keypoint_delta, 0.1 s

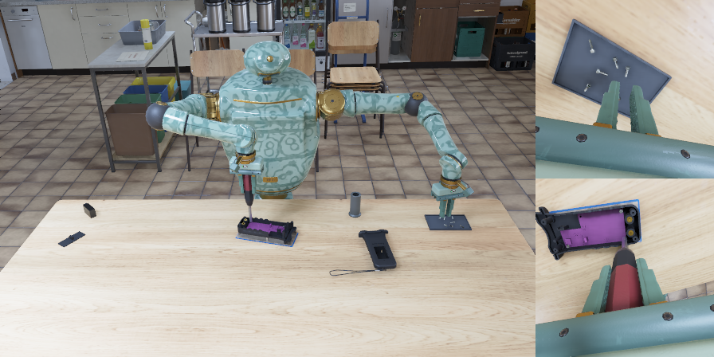R -104 905 1561, 1 100 2, -98 0 20, 30. L 603 1027 1551, 0 100 0, -97 0 -23, 15. Base. Camera 1078, -2 48 87, 100 4 0

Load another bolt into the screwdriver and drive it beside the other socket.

R500502499471500508529500497 L500500500 B500500500
